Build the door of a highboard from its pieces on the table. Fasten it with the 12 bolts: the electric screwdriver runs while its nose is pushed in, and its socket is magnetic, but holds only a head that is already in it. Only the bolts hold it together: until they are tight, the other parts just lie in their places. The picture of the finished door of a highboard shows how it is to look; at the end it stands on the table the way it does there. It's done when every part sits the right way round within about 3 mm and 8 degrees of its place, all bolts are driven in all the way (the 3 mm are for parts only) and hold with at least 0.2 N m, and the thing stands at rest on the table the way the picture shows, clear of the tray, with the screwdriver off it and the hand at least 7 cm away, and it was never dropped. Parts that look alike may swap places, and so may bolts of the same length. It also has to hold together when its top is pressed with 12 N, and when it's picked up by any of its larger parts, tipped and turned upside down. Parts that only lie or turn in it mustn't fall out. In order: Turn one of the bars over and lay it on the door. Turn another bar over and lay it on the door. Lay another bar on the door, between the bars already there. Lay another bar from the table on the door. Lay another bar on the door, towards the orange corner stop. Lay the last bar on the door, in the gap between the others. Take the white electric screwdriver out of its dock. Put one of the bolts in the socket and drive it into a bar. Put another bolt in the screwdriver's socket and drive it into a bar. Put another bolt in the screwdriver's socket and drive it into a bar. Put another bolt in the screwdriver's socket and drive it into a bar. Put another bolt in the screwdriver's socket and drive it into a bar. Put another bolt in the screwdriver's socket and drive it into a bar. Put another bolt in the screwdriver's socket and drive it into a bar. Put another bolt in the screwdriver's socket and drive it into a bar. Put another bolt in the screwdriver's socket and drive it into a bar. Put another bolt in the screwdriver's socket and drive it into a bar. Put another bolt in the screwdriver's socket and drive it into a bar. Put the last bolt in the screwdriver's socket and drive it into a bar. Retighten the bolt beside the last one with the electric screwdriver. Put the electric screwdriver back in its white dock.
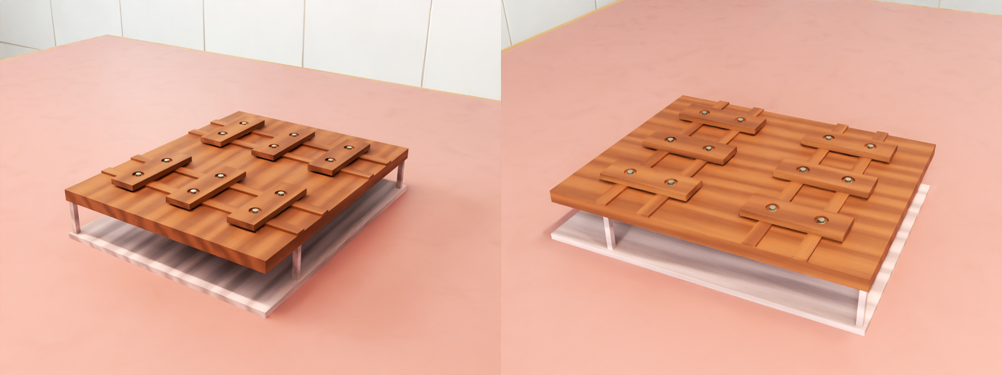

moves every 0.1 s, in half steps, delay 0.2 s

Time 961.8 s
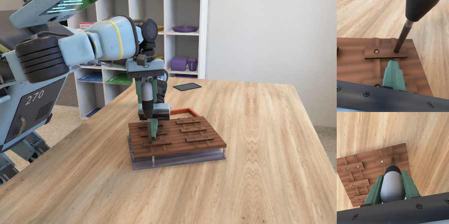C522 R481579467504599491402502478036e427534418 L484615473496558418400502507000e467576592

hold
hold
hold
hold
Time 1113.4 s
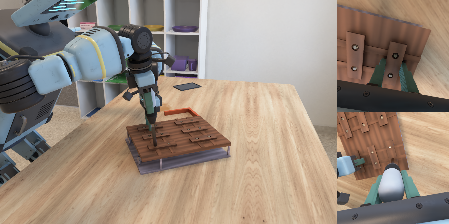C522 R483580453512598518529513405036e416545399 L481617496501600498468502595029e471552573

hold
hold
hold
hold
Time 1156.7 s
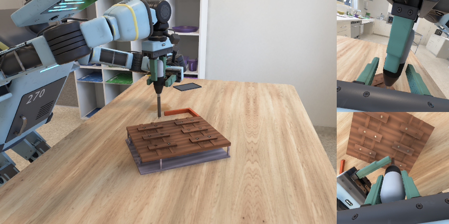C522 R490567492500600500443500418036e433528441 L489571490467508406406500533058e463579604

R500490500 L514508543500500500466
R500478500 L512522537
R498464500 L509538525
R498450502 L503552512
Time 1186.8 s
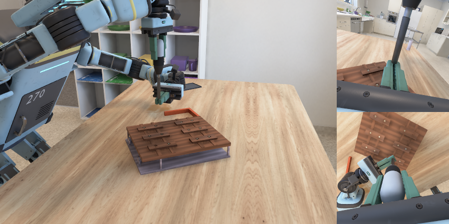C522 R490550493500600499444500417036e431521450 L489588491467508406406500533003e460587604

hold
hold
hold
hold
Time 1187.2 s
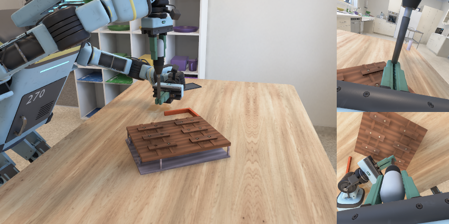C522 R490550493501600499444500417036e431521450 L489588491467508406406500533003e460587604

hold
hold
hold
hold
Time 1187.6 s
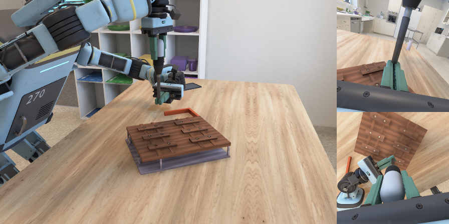C522 R490550493501600499444500417036e431521450 L489588491467508406406500533003e460587604

hold
hold
hold
hold
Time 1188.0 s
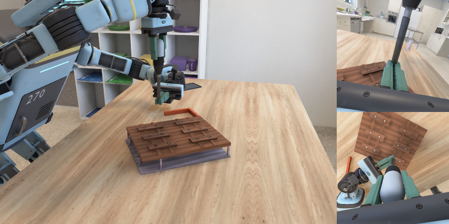C522 R490550493501600499444500417036e431521450 L489588491467508406406500533003e460587604

hold
hold
hold
hold
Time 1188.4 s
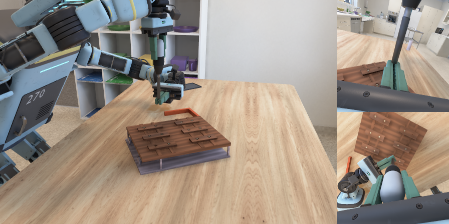C522 R490550493501600499444500417036e431521450 L489588491467508406406500533003e460587604

hold
L500496500500500500509
hold
L500496500498500500509
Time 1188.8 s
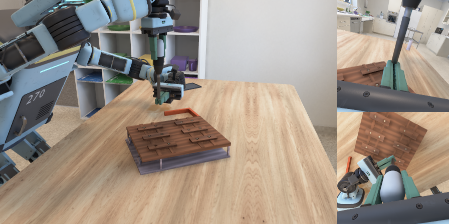C522 R490550493501600499444500417036e431521450 L489588491467508406406500533003e460587604

R500498500 L500500500500500500500
hold
hold
hold
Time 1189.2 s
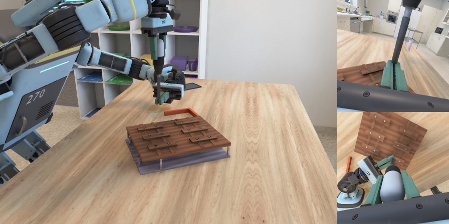C522 R490549493501600499443500418036e431520450 L489588491467508406406500534003e460586604

hold
L500498500
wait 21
R500498500
R500492500
R500486502
R498484502
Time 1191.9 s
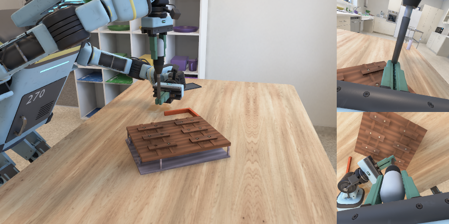C522 R490549493501600499443500418036e431520450 L489588491467508406406500533003e460586604

R498482502
R500482500
R500486500
hold
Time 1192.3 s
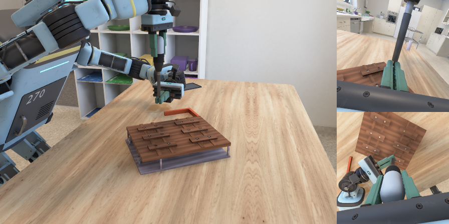C522 R490546493501600499443500418036e430519453 L489587491467508406406500533003e460586604

L500502500500500500497
hold
hold
hold
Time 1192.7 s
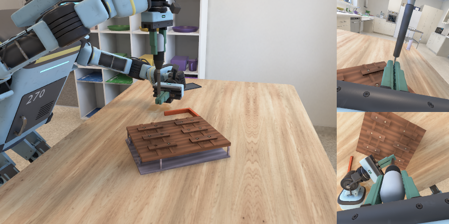C522 R490545493501600499443500418036e430519453 L489588491467508406406500533000e460587604

hold
hold
hold
L500498500
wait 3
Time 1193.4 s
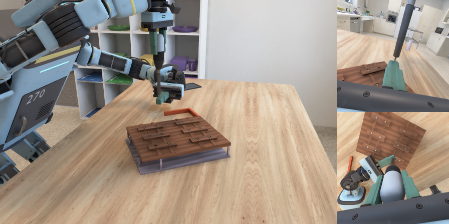C522 R490545493501600499443500418036e430519453 L489588491467508406406500533000e460586604

hold
hold
hold
hold
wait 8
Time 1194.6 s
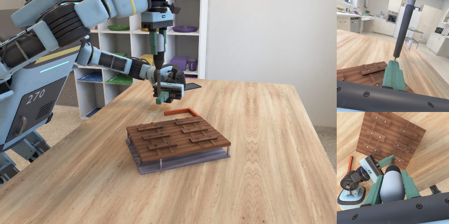C522 R490545493501600499443500418036e430519453 L489588491467508406406500533000e460586604

hold
hold
hold
hold
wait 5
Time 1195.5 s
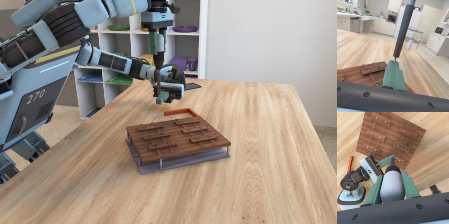C522 R490545493501600499443500418036e430519453 L489588491467508406406500533000e460586604

R500496500
R500488498
R500480496
R498488482
R497502466
R496514444
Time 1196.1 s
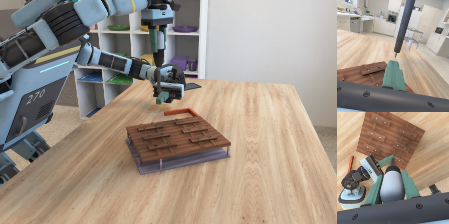C522 R490543491501600499444500417036e430518453 L489588491467508406406500533000e460586604

R495522432 L500500500500500500514
R495526428 L498500500500500500509
R493526430500500500500 L498502500
R495528432 L503508506506498499500
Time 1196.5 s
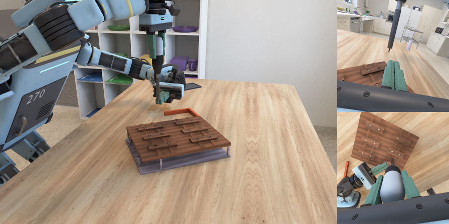C522 R489548477501600499443500418036e429520437 L489588491467508406406500533010e460587604

R495530434 L505514512514496497492
R496536444 L500522498522494496500
R496540458 L492530477528492495500
R497544472 L490534465531488493500
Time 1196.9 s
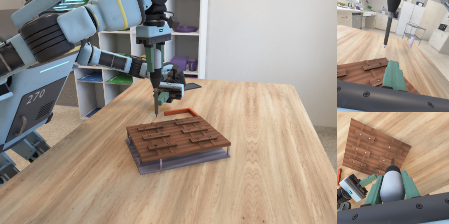C522 R488555463501600499443500418036e426525424 L489591491470518406405498531000e461583606

R498544482 L490536459533486493500
R499544490 L488538457535486492500
R498544496 L488538457535486492500
R498540498 L488536459531484491500
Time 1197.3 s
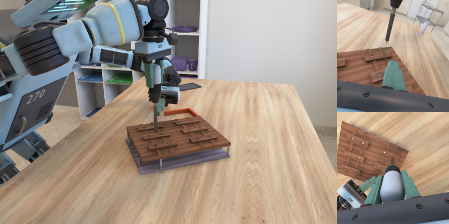C522 R488566459501600499443500418036e426531417 L487599483480542412402497521000e465573601

R500530500 L488534463527484491500
R500516500 L491528471519488494500e514442456
Re498494498 L494524477512494497500
L494522479506496497500
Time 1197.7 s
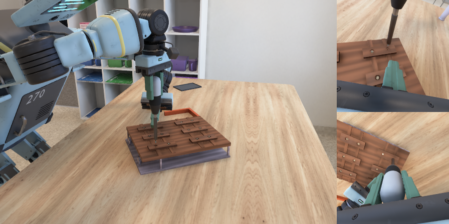C522 R488573458501600499443500418036e426534415 L485607474492560420400499510000e469559592

L496520478
L496520480
L496516482
L497510490
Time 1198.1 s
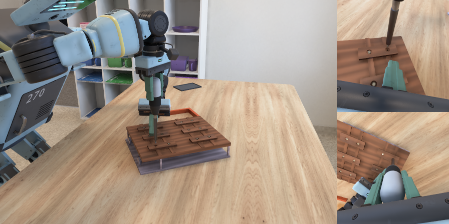C522 R488573458501600499443500418036e426533415 L484611470494562422400500508000e470558586

hold
hold
hold
hold
L500502500
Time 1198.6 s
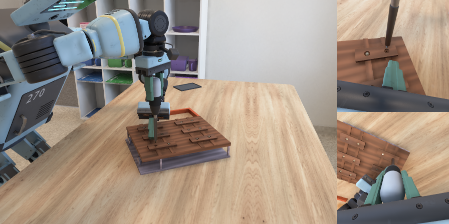C522 R488573458501600499443500418036e426533415 L483613468494562422400500508000e470559584

L500506500
L500510500
L500510500
L500508500
L498510502
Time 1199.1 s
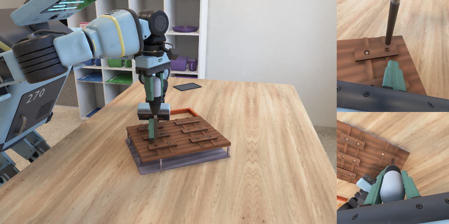C522 R488573458501600499443500418036e426533415 L483614468494562422400500508000e470560584

L498516502
L500520502
hold
L498522502
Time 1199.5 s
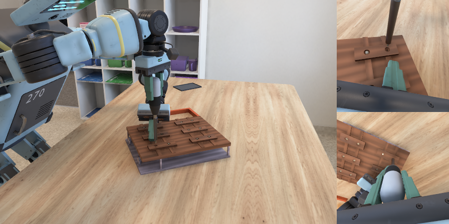C522 R488573459501600499443500418036e426533415 L483614468494561421400501508000e470561584

hold
hold
hold
hold
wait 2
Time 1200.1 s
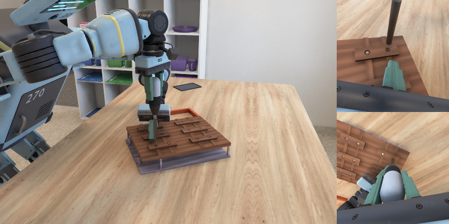C522 R488573459501600499443500418036e426533415 L484614468494560420400501508000e470561585

hold
hold
hold
hold
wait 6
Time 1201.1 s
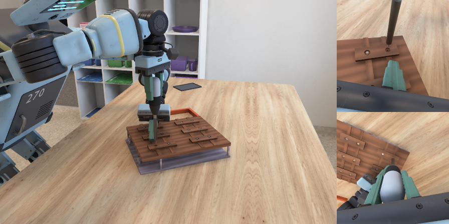C522 R488573459501600499443500418036e426533415 L484614468495560420400501508000e470561585

hold
hold
hold
hold
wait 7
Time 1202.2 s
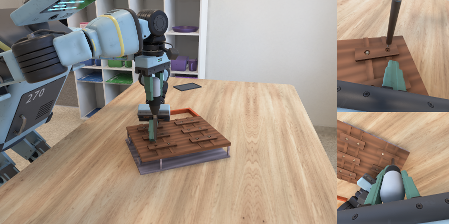C522 R488573459501600499443500418036e426533415 L484614468495560420400501508000e470561585

hold
hold
hold
hold
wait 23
